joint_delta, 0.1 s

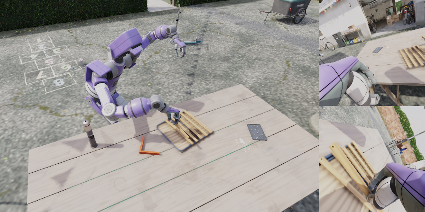R joints 101 38 -55 84 70 -64 -37, 674 -156 121, 37 -17 -91, 42 91 0, 1, tips 16 41 122, 23 57 124, 7 57 124, -10 43 56. L joints 97 100 -33 110 109 -72 16, 430 390 312, 7 -23 -97, -99 8 -9, 24, tips 15 -27 124, 24 -66 125, 7 -67 125, -10 -40 66. Torso joints 309. Base. Camera 1068 -1018 1063, -39 66 -64, 86 50 -1

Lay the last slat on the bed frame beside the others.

R457500494496480542491499t501508497i499495498m499496498r500500500 L500500500500500500500499t500500500r500500500
